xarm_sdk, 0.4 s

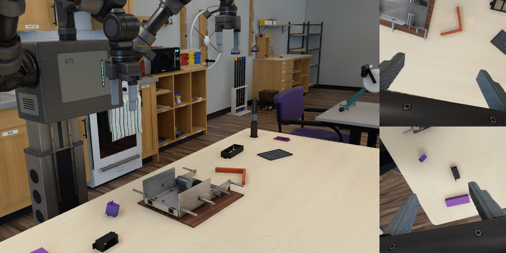R 462 -127 405, -7 2 -100, 98 -16 -7, 76. L 500 385 532, 5 -2 -100, 0 100 -2, 110. Base. Camera 1217 -822 602, -58 77 -26, 80 60 -2
right.set_servo_cartesian([461.6, -127.1, 405.2, -175.9, -0.3, 80.6])
right.set_gripper_position(587)
left.set_servo_cartesian([500.1, 385.3, 532.3, -178.7, 2.7, -179.9])
left.set_gripper_position(850)
base.move(0.0, 0.0, 0.0)

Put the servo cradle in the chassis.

right.set_servo_cartesian([463.4, -157.9, 342.7, -175.9, -0.9, 55.1])
left.set_servo_cartesian([499.6, 385.2, 532.6, -178.7, 2.7, -179.9])
